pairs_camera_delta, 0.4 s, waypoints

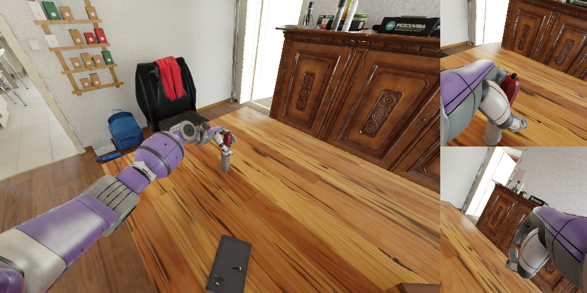R 484 74 335, 6 35 94, 30 -90 31, 1, tips 18 35 107, 18 59 108, 6 43 74, -10 40 66. L 46 -3 709, 73 59 34, -17 63 -76, 57, tips 15 -11 125, 24 -82 125, 6 -83 125, -10 -39 68. Base. Head 20 38. Camera 568, 0 -79 -62

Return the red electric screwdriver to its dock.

R: position x=+1 y=+0 z=+0 grip=+1 thumb thumb_x=+0 thumb_y=+0 thumb_z=+0 index index_x=+1 index_y=+0 index_z=+0 middle middle_x=+0 middle_y=+0 middle_z=+0 ring ring_x=+0 ring_y=+0 ring_z=+0 | L: position x=-3 y=+1 z=+1 rotation rx=-0.1 ry=+0.3 rz=+0.1 thumb thumb_x=+0 thumb_y=+0 thumb_z=+0 index index_x=+0 index_y=+0 index_z=+0 middle middle_x=+0 middle_y=+0 middle_z=+0 ring ring_x=+0 ring_y=-1 ring_z=+1 | base forward=+0 left=+0 turn_left=+0.0
